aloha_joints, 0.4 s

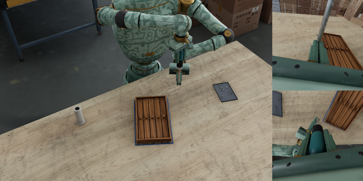R joints 127 -6 -102 57 -97 112 -1, 534 59 319, 0 1 -100, 41 -91 -1, 31. L joints 72 39 -100 127 -4 -85 -61, 523 63 145, 92 -34 -18, -34 -94 0, 2. Torso joints 254. Base. Camera 1769 -415 1374, -71 14 -69, 24 97 -5
[1.249, 0.683, -1.741, 2.215, -0.071, -1.478, -1.058, 0.02, 2.224, -0.107, -1.785, 0.988, -1.693, 1.963, -0.011, 0.28, 0.254, 0.000, 0.000, 0.000]

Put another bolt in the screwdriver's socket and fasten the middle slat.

[1.249, 0.683, -1.740, 2.216, -0.071, -1.479, -1.058, 0.02, 2.225, -0.106, -1.784, 0.989, -1.693, 1.964, 0.006, 0.00, 0.254, 0.000, 0.000, 0.000]
